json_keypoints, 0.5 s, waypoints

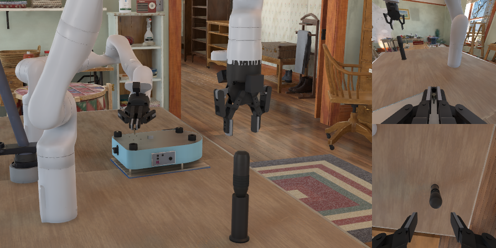R 442 -605 278, 0 0 -100, 99 14 0, 62. L 341 -21 154, -33 -89 -30, -94 35 0, 8. Camera -65 -1671 565, 32 92 -24, 94 -33 1
{"right": {"points": [441.9, -605.3, 398.0, 401.2, -611.1, 278.1, 482.4, -599.7, 278.0]}, "left": {"points": [380.4, 86.3, 190.6, 327.8, -16.1, 154.3, 354.3, -25.9, 154.3]}}

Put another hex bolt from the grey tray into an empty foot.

{"right": {"points": [441.8, -605.5, 398.2, 401.2, -611.2, 278.2, 482.3, -599.9, 278.2]}, "left": {"points": [362.8, 41.8, 176.7, 311.6, -61.3, 140.2, 336.2, -70.2, 140.4]}}
